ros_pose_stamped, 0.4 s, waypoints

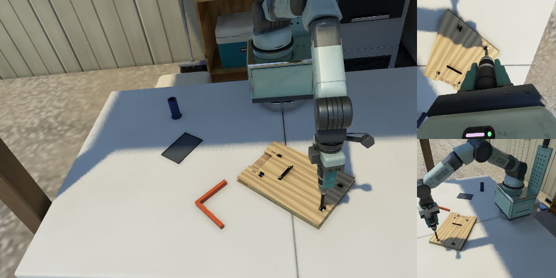R 597 87 928, 0 0 -100, 98 18 0, 36. Camera 1205 -51 1654, -72 -19 -67, -10 98 -16
pose: {position: {x: 0.5969, y: 0.0865, z: 0.9284}, orientation: {x: -0.642, y: -0.767, z: 0.000, w: 0.000}}
gripper: {position: 0.0356}

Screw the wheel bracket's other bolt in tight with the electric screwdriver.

pose: {position: {x: 0.6007, y: 0.0897, z: 0.9230}, orientation: {x: -0.642, y: -0.767, z: 0.000, w: 0.000}}
gripper: {position: 0.0000}
